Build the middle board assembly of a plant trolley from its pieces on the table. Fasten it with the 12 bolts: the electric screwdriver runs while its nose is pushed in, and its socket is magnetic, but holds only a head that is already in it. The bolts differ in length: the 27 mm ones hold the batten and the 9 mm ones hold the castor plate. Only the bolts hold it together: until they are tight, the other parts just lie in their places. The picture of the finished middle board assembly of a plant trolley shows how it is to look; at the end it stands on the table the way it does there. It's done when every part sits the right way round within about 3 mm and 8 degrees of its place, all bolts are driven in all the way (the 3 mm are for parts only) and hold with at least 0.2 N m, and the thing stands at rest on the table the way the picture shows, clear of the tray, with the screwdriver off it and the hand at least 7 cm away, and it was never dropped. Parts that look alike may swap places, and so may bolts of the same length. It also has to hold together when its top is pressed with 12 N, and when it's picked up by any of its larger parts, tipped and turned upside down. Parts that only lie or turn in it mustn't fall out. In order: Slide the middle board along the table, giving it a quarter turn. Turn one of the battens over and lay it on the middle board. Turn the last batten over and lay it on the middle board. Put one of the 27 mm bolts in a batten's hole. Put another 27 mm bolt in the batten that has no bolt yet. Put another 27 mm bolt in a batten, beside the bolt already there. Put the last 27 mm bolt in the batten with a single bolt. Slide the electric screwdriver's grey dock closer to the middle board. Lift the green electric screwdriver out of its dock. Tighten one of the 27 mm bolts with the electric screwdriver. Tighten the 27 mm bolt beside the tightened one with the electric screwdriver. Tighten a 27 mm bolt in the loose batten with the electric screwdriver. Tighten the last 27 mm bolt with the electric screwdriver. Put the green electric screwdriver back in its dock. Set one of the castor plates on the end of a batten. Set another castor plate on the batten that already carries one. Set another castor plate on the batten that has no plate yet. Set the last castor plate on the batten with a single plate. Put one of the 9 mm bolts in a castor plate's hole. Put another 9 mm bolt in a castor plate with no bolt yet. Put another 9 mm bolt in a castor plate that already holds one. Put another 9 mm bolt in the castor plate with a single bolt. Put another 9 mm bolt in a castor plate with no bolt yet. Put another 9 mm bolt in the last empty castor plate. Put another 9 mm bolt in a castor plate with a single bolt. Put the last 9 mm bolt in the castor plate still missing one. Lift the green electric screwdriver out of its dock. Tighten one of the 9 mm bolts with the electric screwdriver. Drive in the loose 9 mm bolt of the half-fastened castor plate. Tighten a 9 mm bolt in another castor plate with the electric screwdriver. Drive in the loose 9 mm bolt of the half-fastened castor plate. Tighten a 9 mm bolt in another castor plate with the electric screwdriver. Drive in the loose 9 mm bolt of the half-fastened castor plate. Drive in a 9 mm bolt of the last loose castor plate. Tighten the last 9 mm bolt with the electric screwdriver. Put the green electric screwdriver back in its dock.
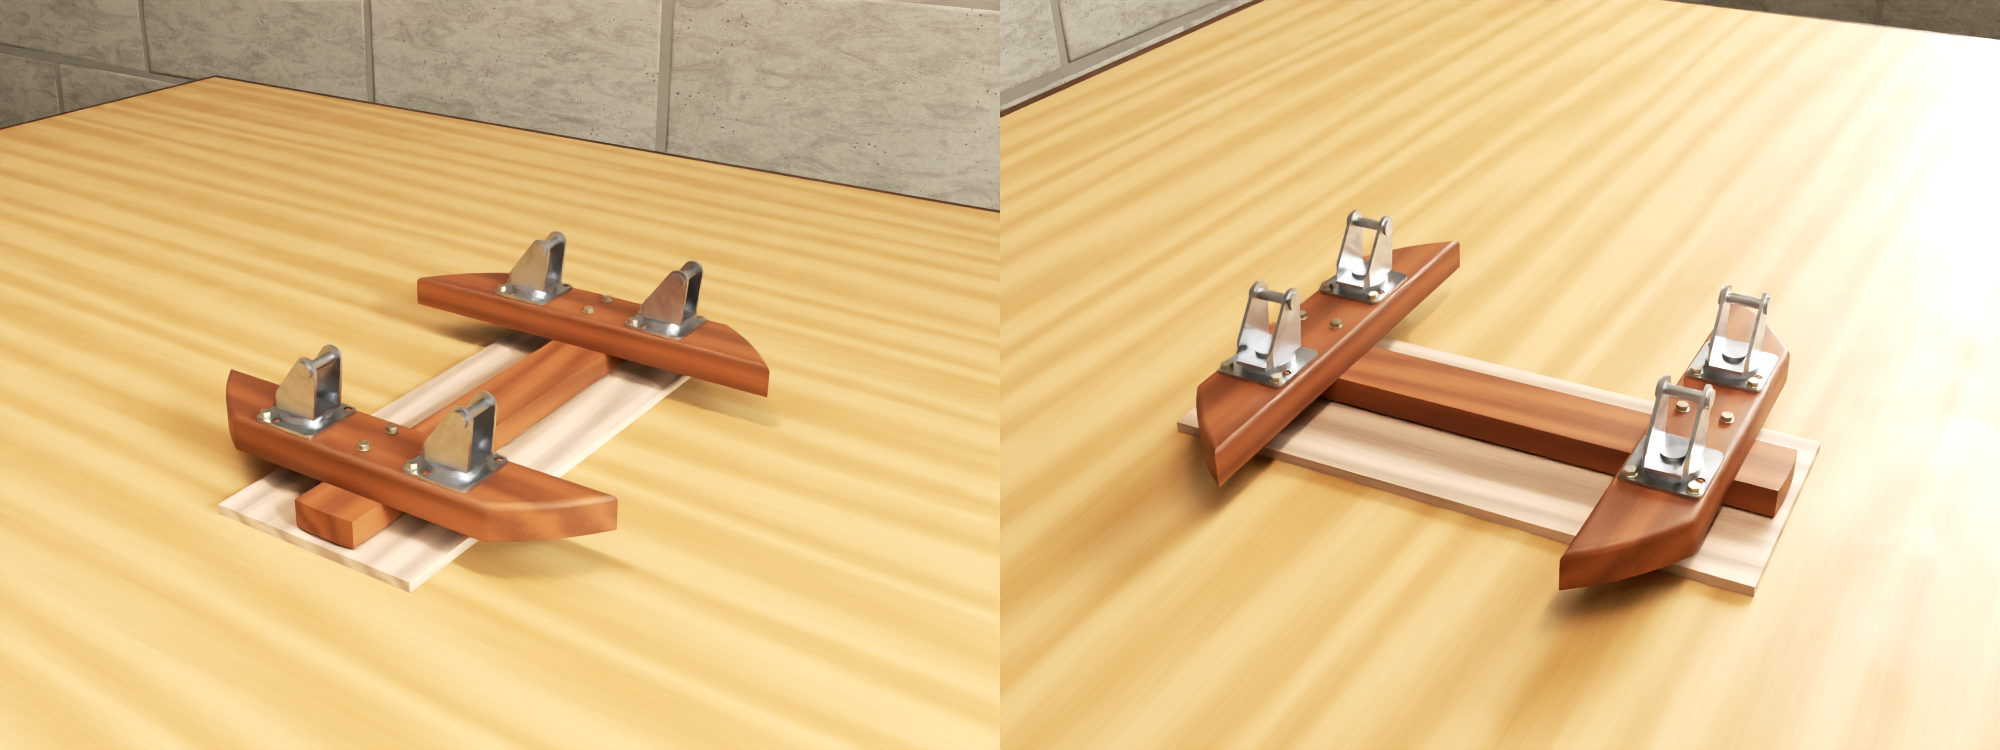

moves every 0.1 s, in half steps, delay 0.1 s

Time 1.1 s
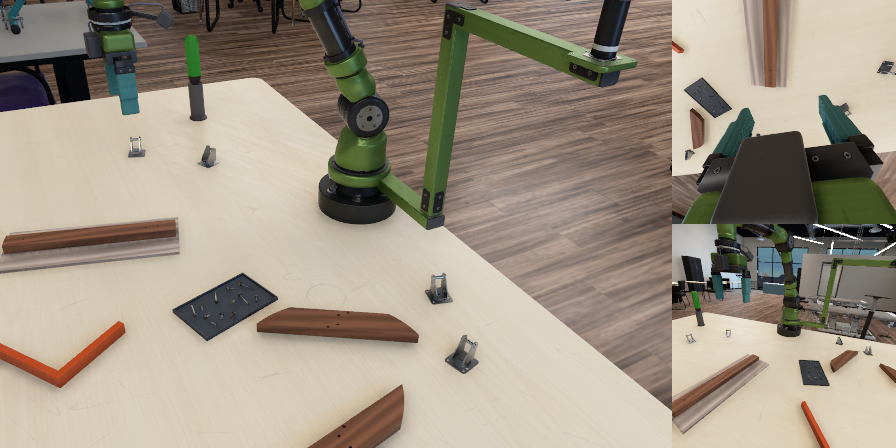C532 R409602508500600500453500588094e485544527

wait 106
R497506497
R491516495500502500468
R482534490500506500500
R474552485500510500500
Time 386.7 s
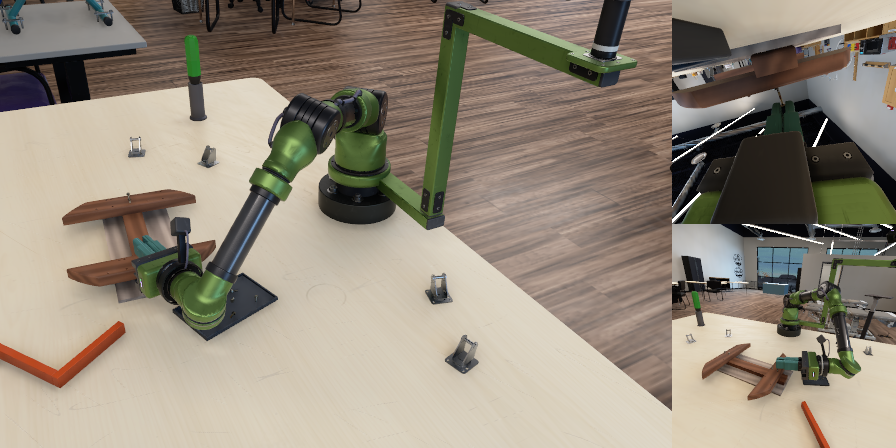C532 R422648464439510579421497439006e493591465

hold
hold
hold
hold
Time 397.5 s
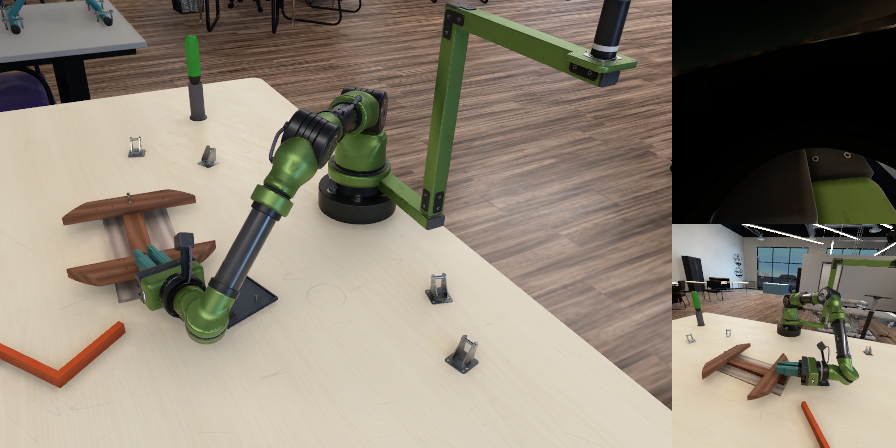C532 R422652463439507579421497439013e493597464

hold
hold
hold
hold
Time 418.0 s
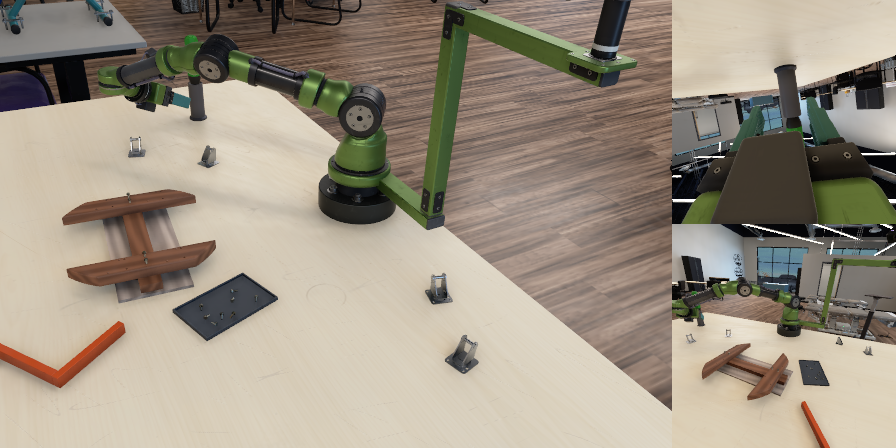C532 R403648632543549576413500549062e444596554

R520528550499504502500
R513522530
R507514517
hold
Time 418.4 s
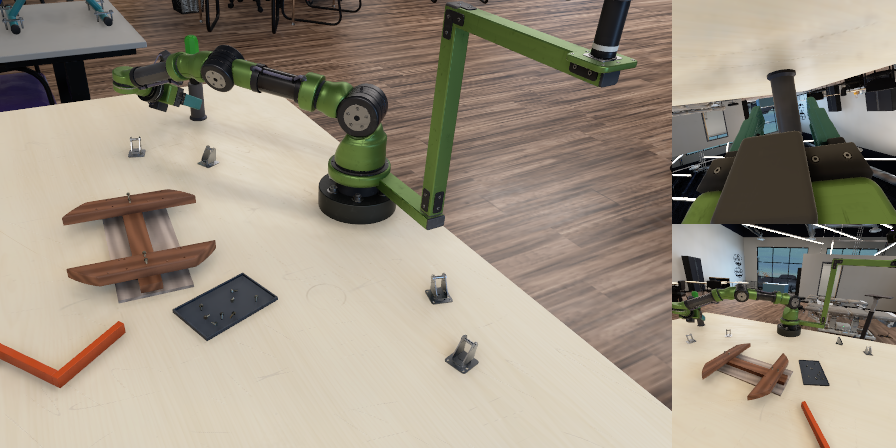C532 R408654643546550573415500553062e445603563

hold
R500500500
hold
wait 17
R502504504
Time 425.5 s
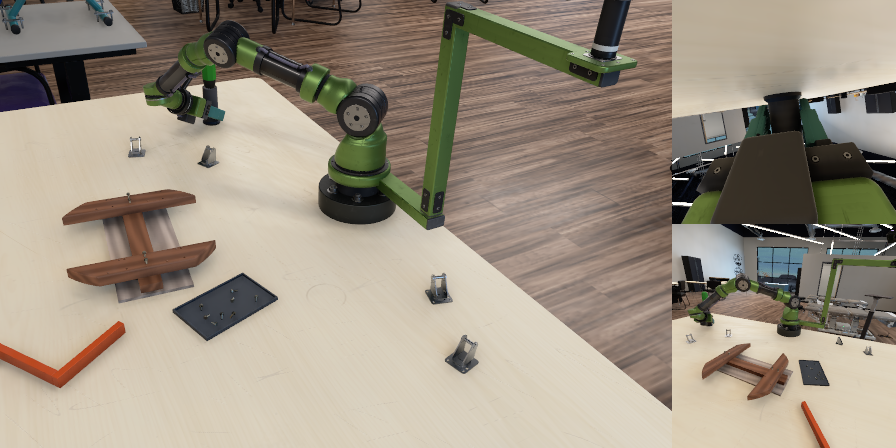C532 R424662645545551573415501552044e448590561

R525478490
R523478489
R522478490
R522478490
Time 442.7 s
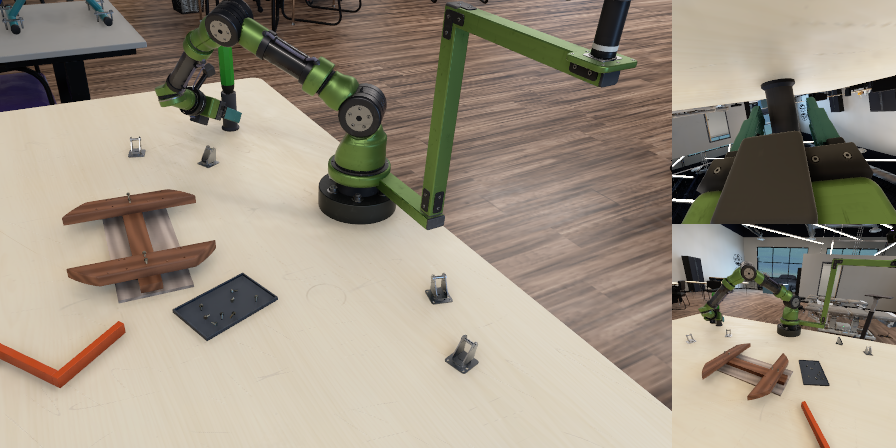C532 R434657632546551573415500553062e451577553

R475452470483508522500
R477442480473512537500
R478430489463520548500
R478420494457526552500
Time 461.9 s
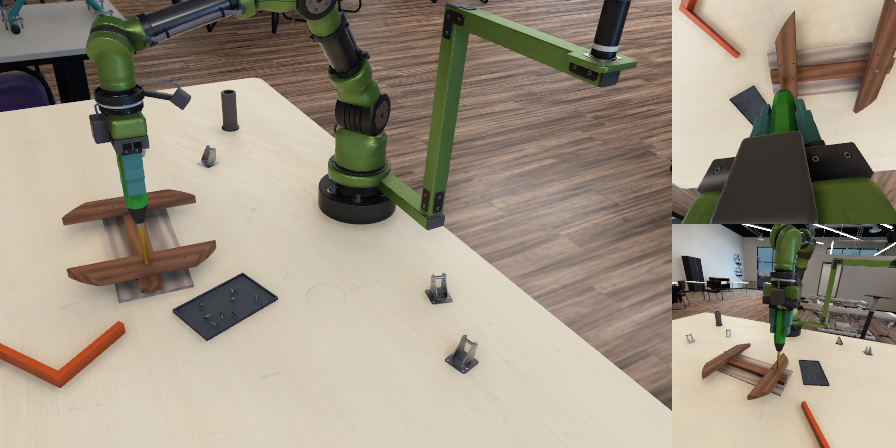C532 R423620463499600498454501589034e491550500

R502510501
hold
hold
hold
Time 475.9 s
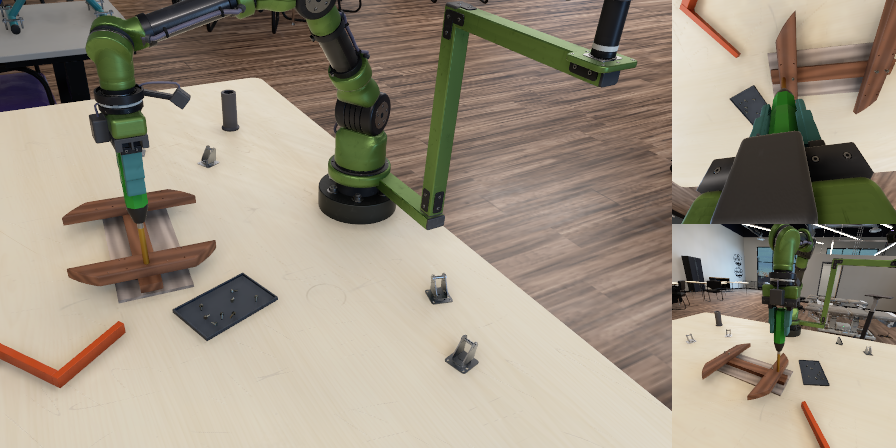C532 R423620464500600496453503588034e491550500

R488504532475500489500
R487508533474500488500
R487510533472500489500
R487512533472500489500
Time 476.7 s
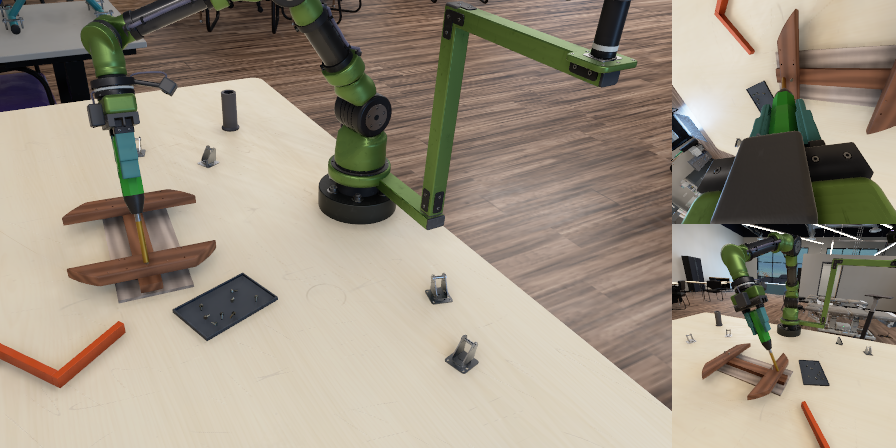C532 R417623478516590458457544579034e481548514

R499458504509500502500
R505456488522500509500
R515464468538500515500
R521472455549500520500e539500449
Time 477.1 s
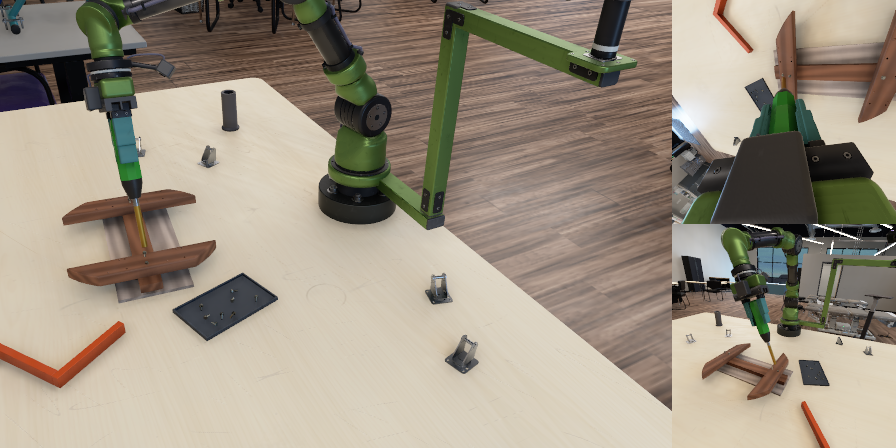C532 R417615477512594469456533583034e483547514

R520488456544500520500
R513502467531500516500
R507512483516500509500
R504514493506500502500
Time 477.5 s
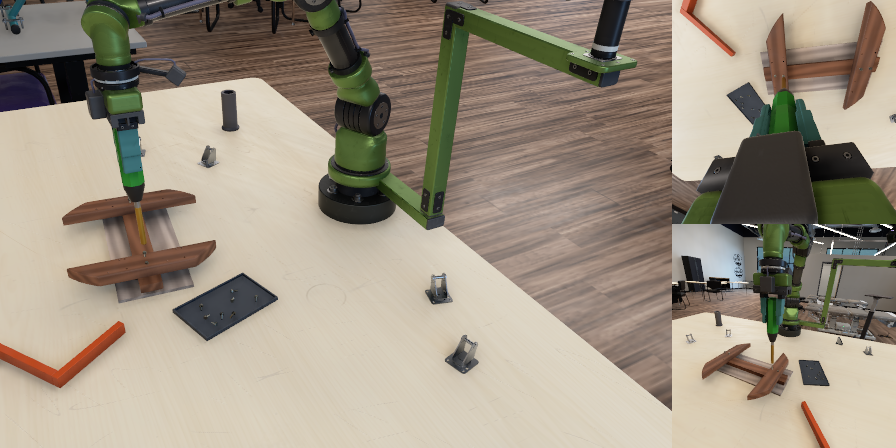C532 R421614469499600498453502588034e491548504

R500510500
R498502499
hold
hold
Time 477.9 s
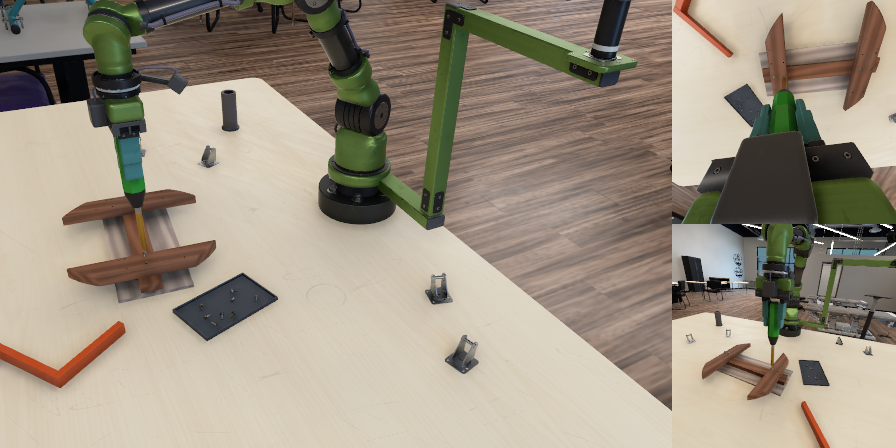C532 R421616468499600499454501589034e491548503

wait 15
R500500500
R499504502
R499506502
R497506500
R498504499
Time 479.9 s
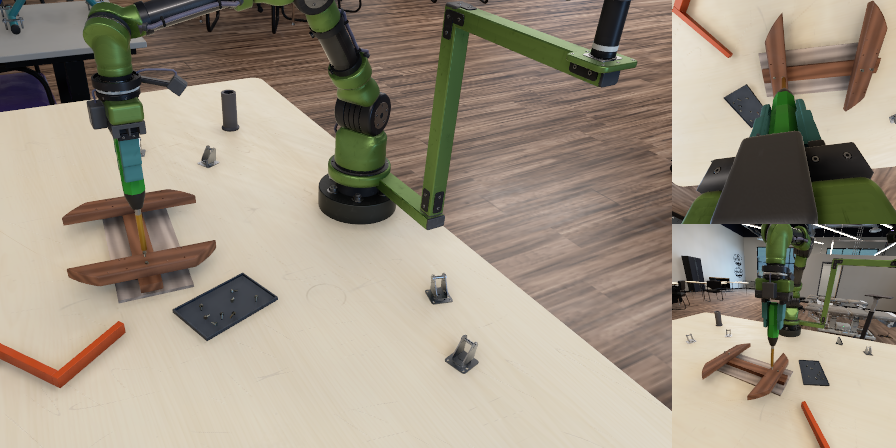C532 R421617469499600499454501589034e491548503

R500504500
R500504500
R500506500
R500506500
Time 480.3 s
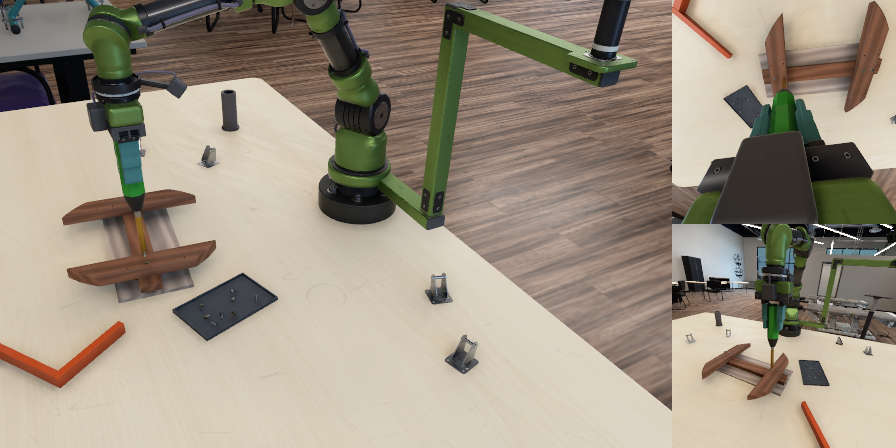C532 R421618468499600498454501589034e490549503

R500506500
R500506500
hold
R500508500
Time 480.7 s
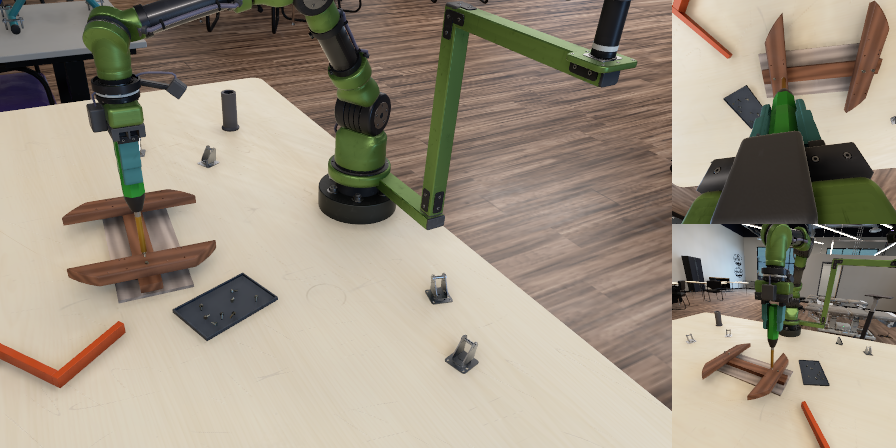C532 R421618468499600498454501589034e490549503

hold
hold
R499506502502500501500
hold
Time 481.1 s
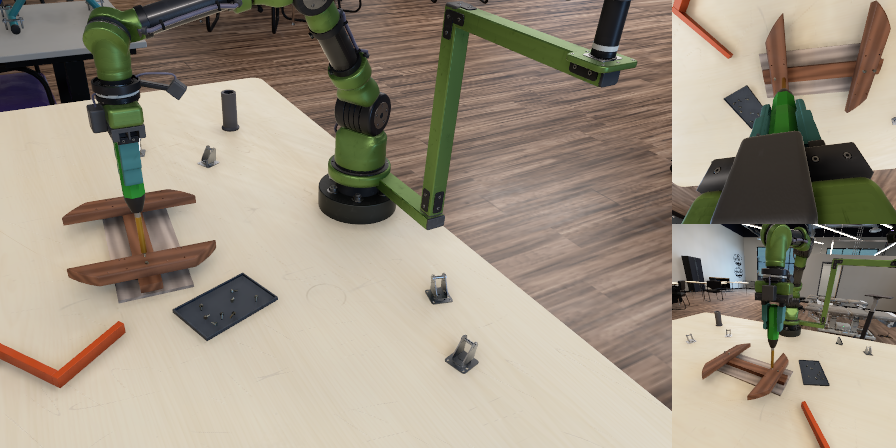C532 R421618468500600498454502589034e490549503

R500508500
R500512500
R500512500
R500510500
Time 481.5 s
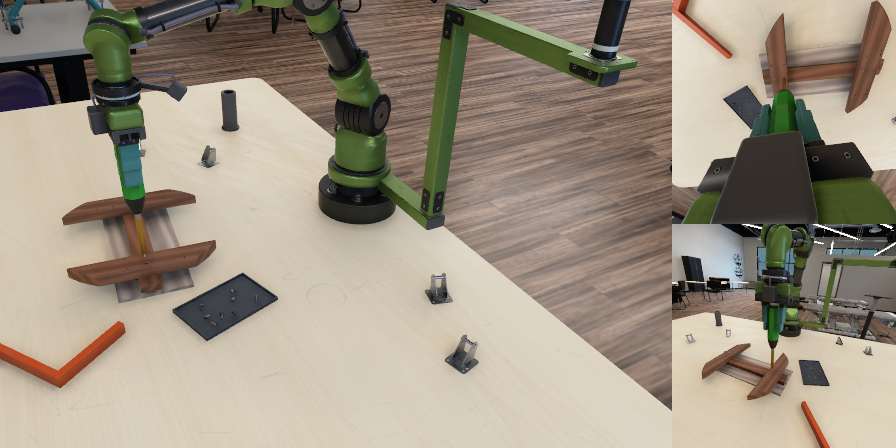C532 R421619468499600498453501588034e490549502

hold
R500508500
hold
R500510500
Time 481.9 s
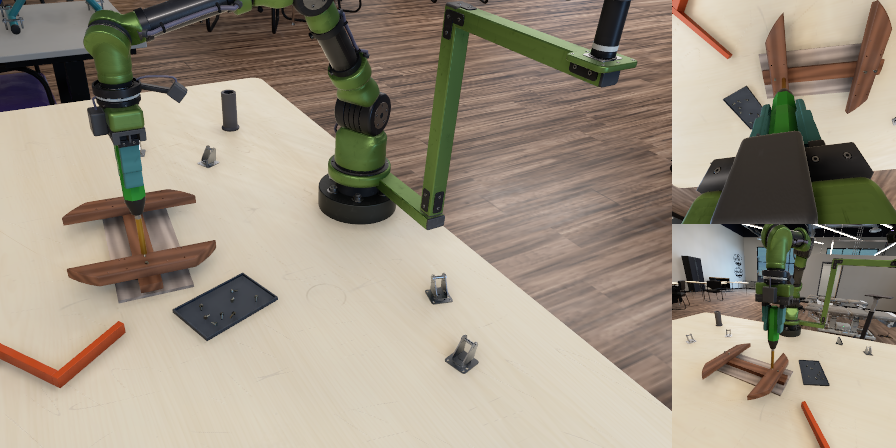C532 R421619468499600498453501588034e490549502

hold
hold
R501508498
hold
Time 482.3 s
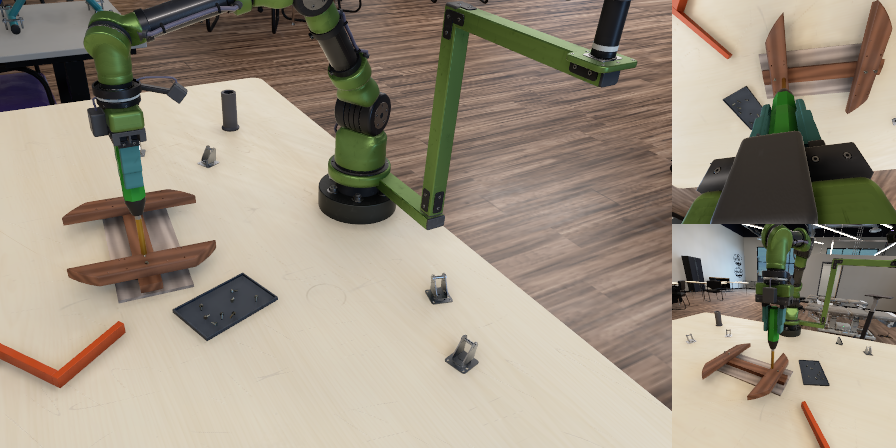C532 R421620468499600499453501588034e490549502

hold
hold
R502508501
hold
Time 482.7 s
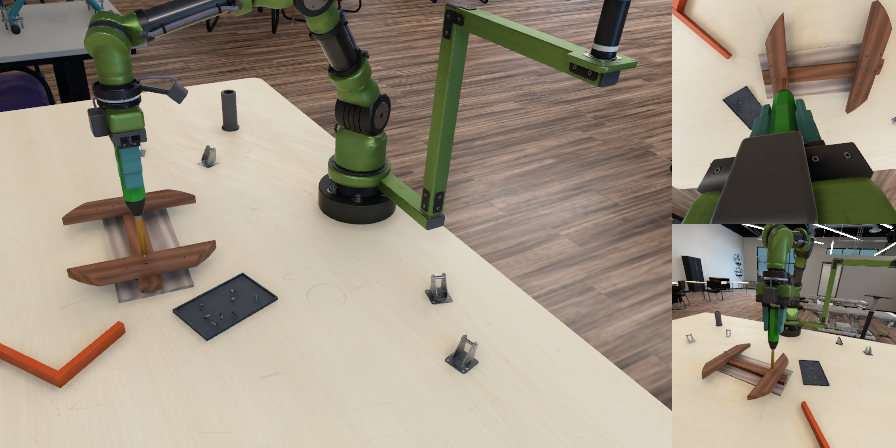C532 R421620468499600499453500588034e490549502

hold
R500508500
hold
hold
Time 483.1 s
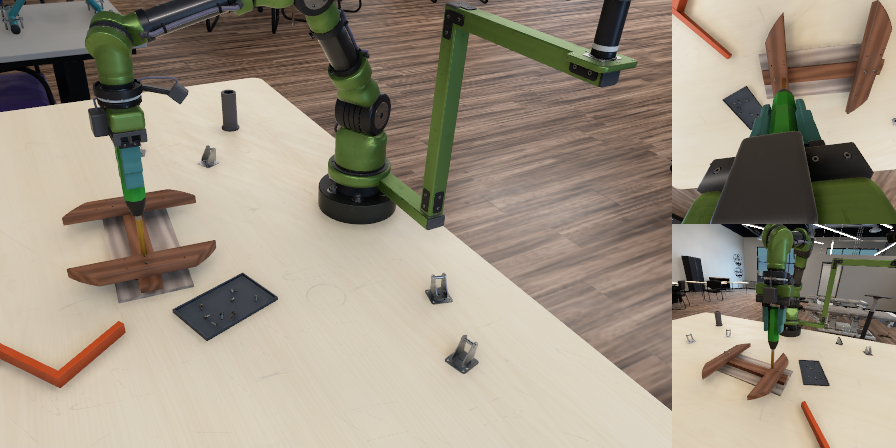C532 R421620468499600499453501588034e490549502

R500508500
R500510500
hold
hold
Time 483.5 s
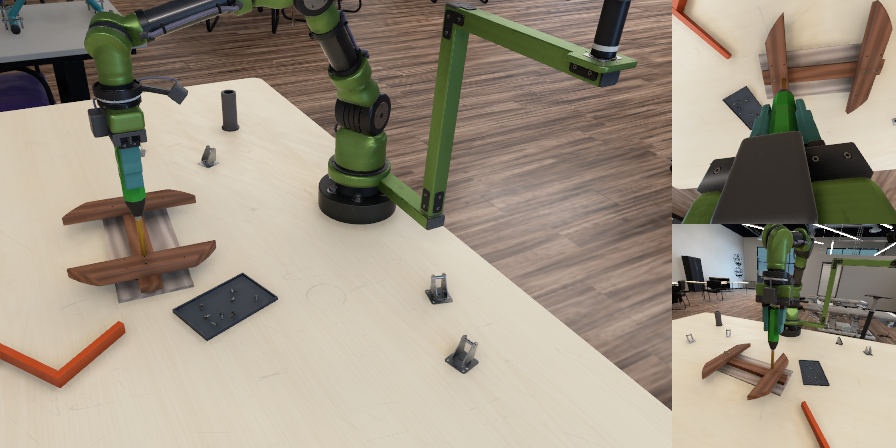C532 R421620468499600499453501588034e490549502

hold
hold
hold
hold
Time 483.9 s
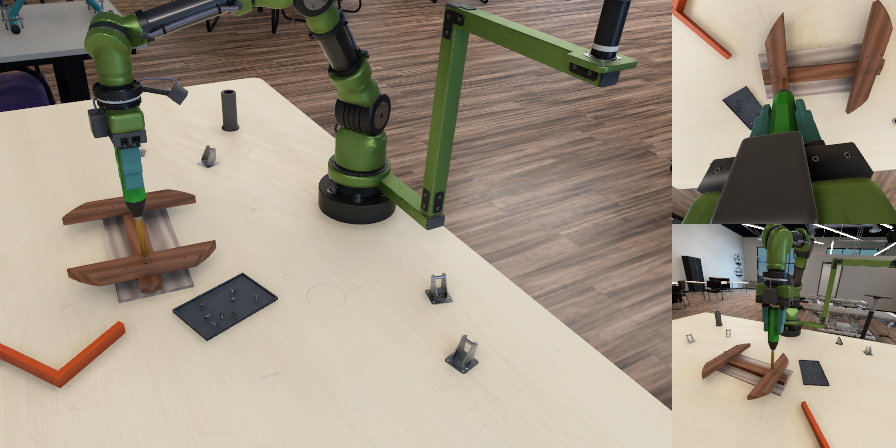C532 R421620468499600499453501588034e490549502

hold
hold
hold
hold
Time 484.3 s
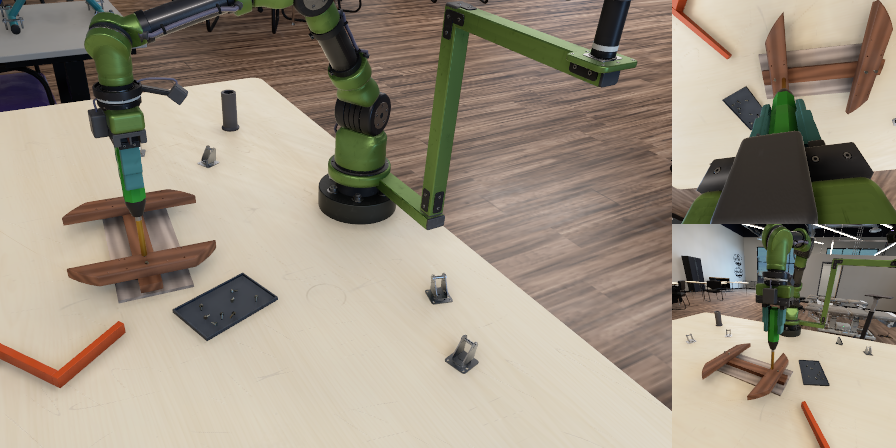C532 R421620468499600499453501588034e490549502

R500508500
hold
hold
R502508501
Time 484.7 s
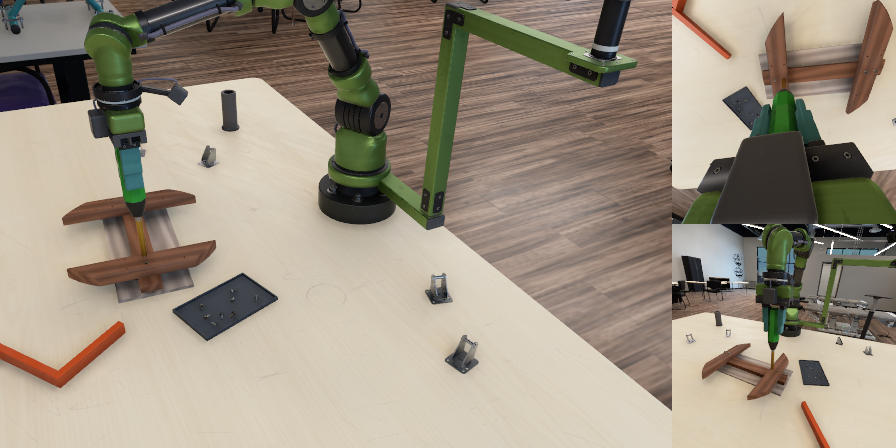C532 R421620468499600499453501588034e490549502

hold
R500508500
hold
hold
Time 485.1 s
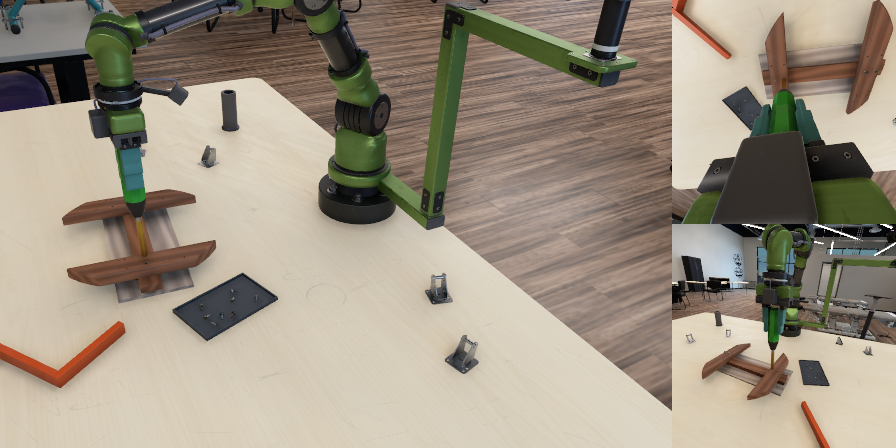C532 R421620468499600499453501588034e490549502

R502508501
hold
R500508500
R500508500
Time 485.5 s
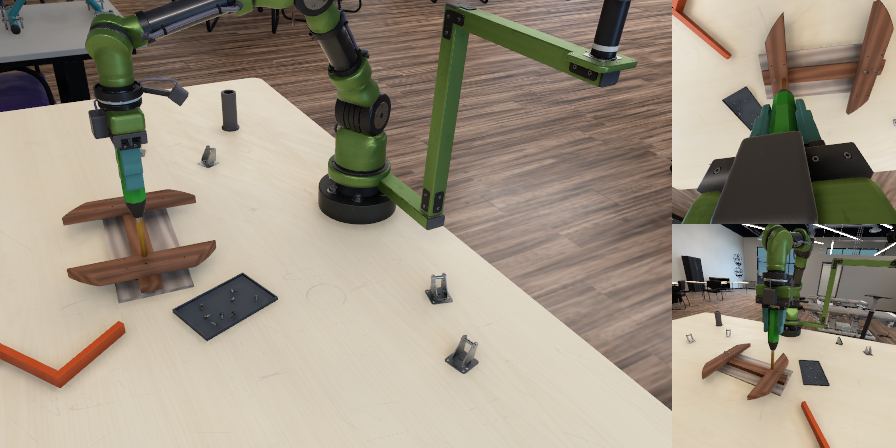C532 R421620468499600498453501588034e490549502

hold
hold
hold
R500508500
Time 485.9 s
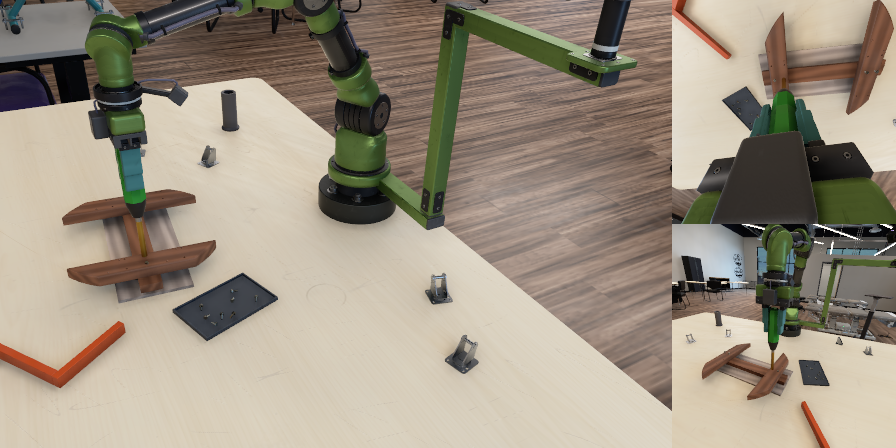C532 R421621468499600499453501588034e490549502

hold
hold
hold
hold
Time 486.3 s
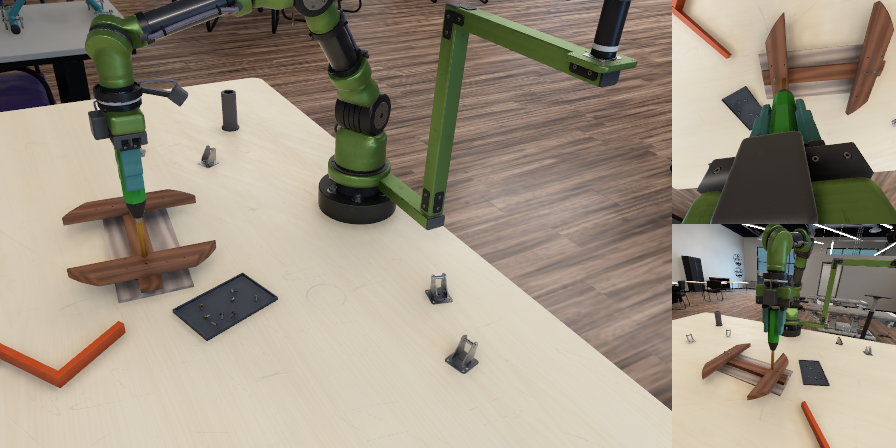C532 R421621468499600499453501588034e490549502

R500510500
hold
hold
hold
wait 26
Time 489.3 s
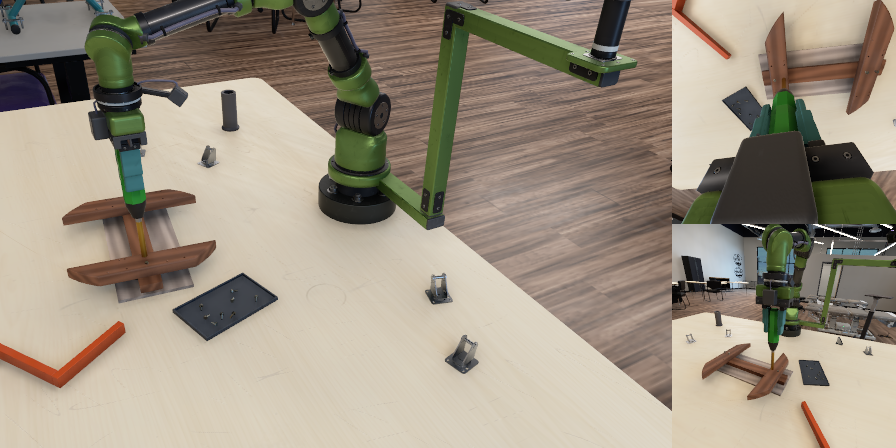C532 R421621468499600499453501588034e490549502

hold
hold
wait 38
R502506501
R500502503497500500500
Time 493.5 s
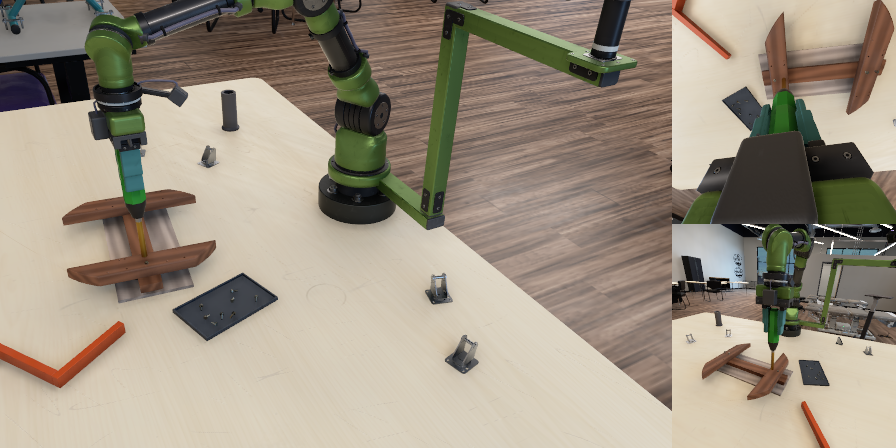C532 R421621468499600499453501588034e490549502

R496500510493500496500
R491500522483500493500
R487504533474500490500
R484508536471500488500
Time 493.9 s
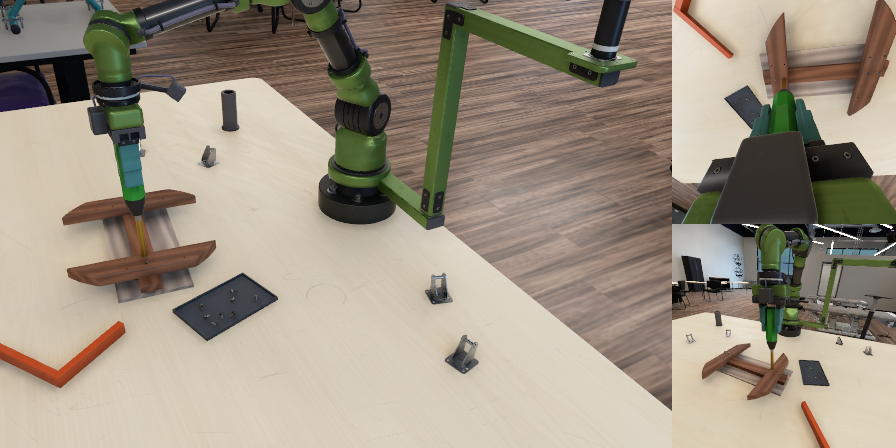C532 R420620470502600492453508588034e489548505

R484510536471500488500
R485512535471500488500
R485510535472500489500
R488504532477500490500
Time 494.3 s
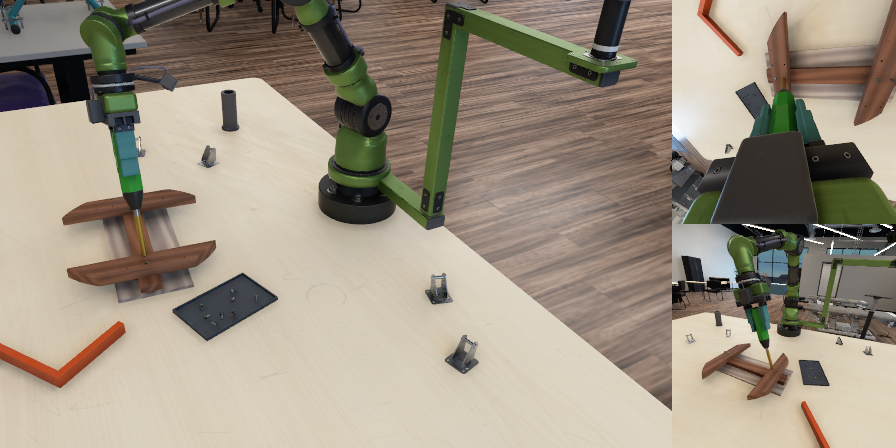C532 R416622479511594469455533583034e483548513

R488492529484500494500
R488470529496500499500
R482458535508502507500
R471462557521502513500
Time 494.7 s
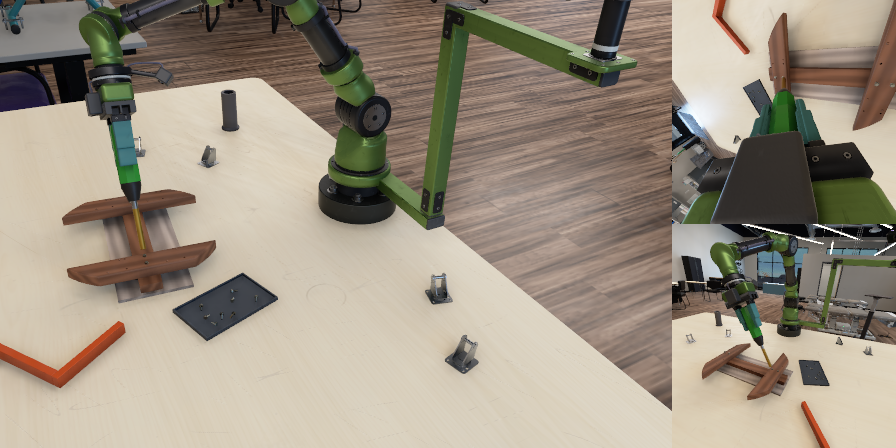C532 R414620485516589458457545579034e479548517

R464470577532500515500
R459476595541500517500
R464484596541500517500
R472498577535500512500
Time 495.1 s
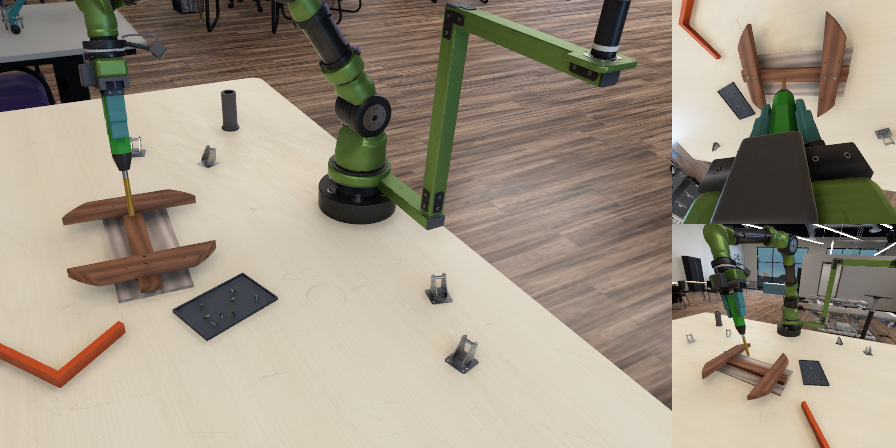C532 R406613501505598479454521586034e481547518

R482508554526500507500
R492514527513500503500
R498512509504500501500
R500506500
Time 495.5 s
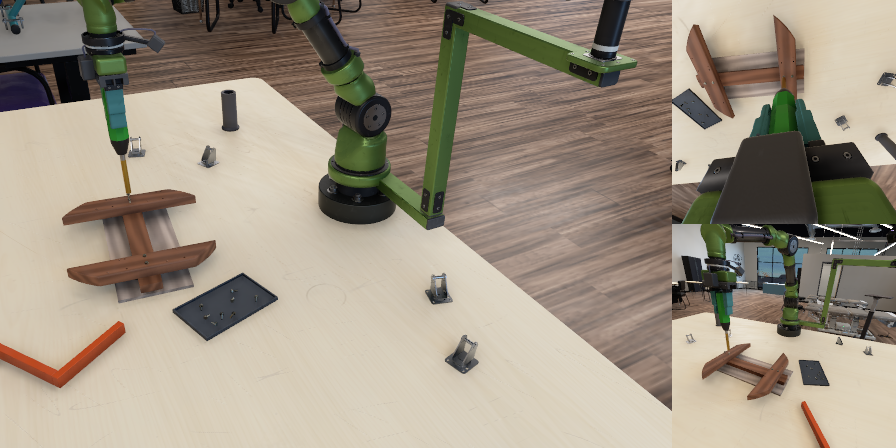C532 R402615514499600498453501588034e480548517

hold
hold
R500498500
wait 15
R498500499
R498504499e496504489
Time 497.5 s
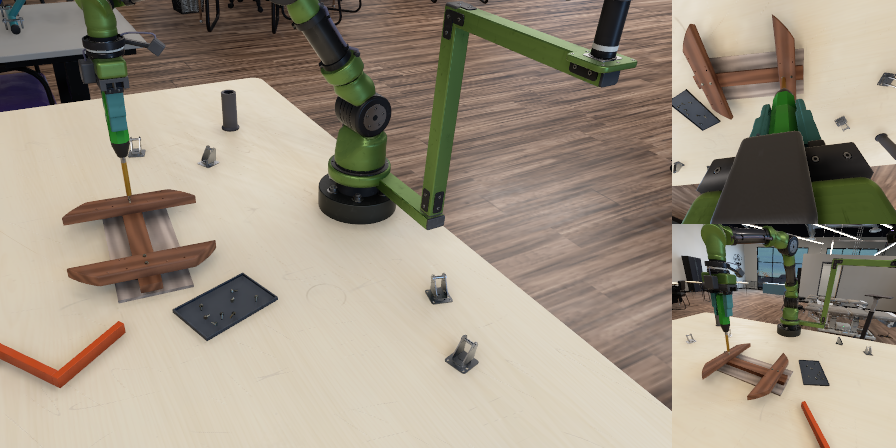C532 R402616514499600499453500588034e480548517

R498506499501500498500
R498506499
R497504500
R498506499
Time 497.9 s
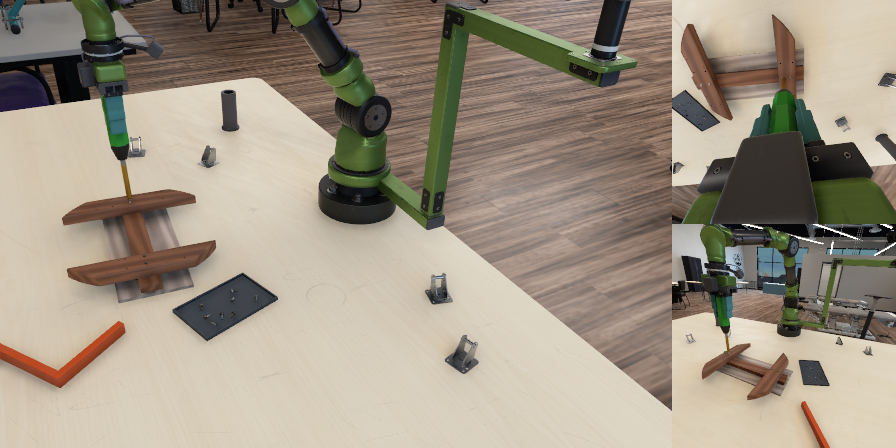C532 R402617514499600500453500588034e479549515

R500506500
hold
R500506500
hold
R500506500
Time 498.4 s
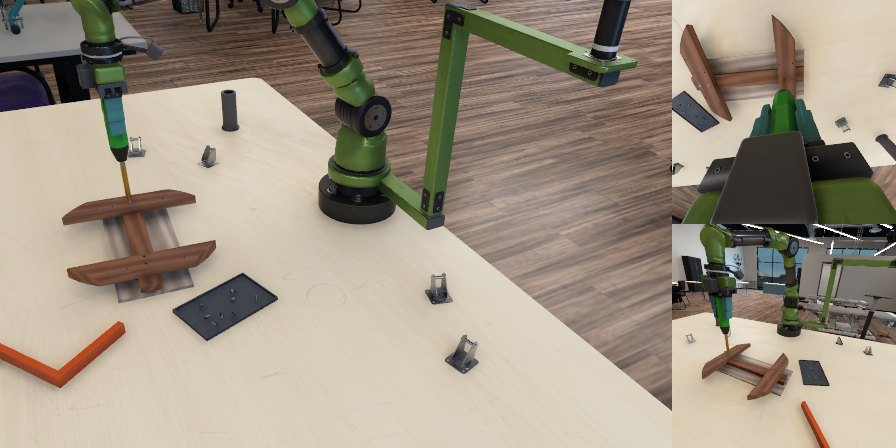C532 R401618514500600500453500588034e479549515

hold
R500508500
hold
R501508498
hold
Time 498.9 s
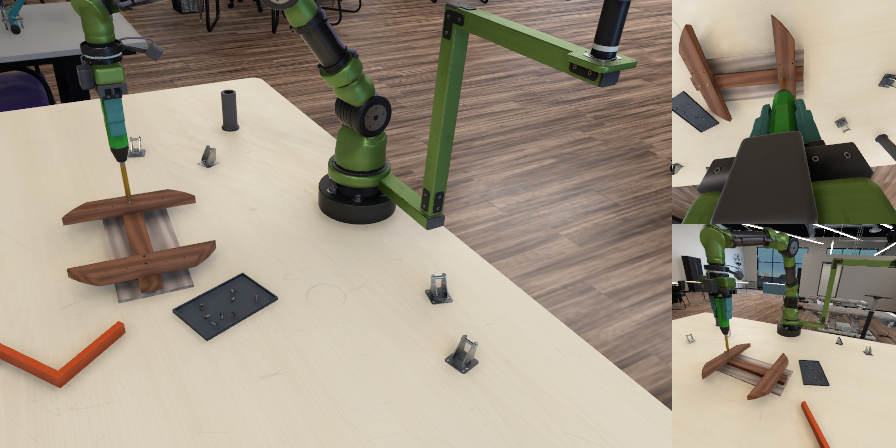C532 R401618514500600500453500588034e479550515

hold
R499508502
R502512501
R501514498
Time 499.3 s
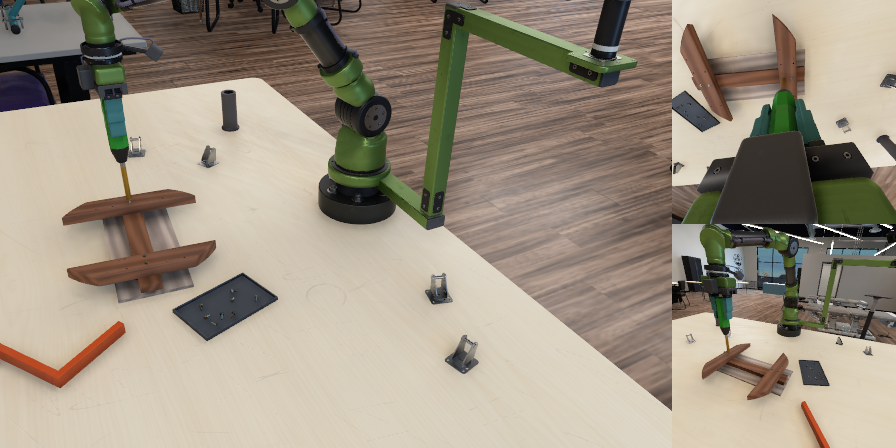C532 R402618513500600499453501588034e479549515

R500514500
hold
hold
hold
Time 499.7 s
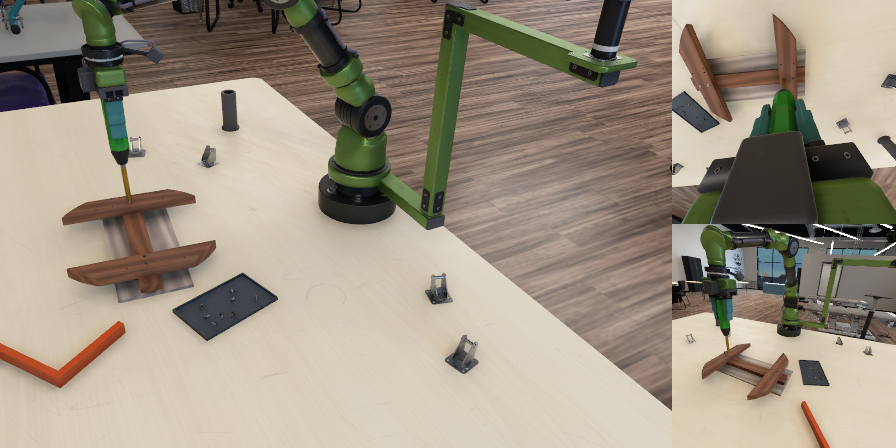C532 R402619513500600499453501588034e479549515

hold
R501510498
hold
hold
